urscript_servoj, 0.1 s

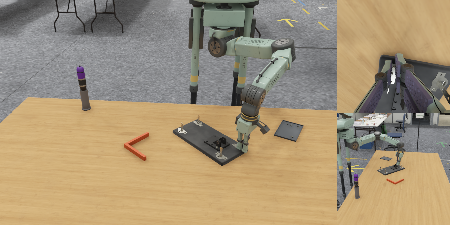R joints -50 101 102 84 -107 -83 94, 775 80 33, -11 -3 -99, 80 -59 -7, 6. Torso joints 620. Base. Camera 1839 -107 788, -86 -9 -50, -10 99 -1
servoj([-0.8642, 1.7574, 1.7848, 1.4700, -1.8615, -1.4559, 1.6492])
rq_move(242)
set_torso([0.620])
set_base([0.000, 0.000, 0.0000])

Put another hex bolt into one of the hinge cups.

servoj([-0.8653, 1.7571, 1.7849, 1.4723, -1.8604, -1.4547, 1.6479])
rq_move(210)
